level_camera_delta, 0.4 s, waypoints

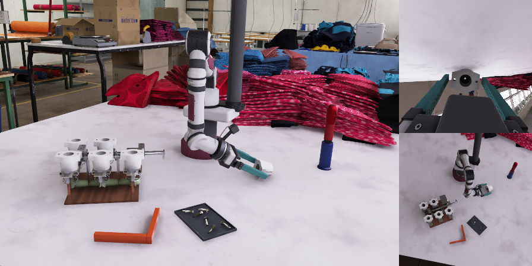R 206 465 1114, 85 47 23, -18 -15 97, 80. Camera 495, 1 30 95, 100 -3 0

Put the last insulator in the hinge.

R500500500500500500470
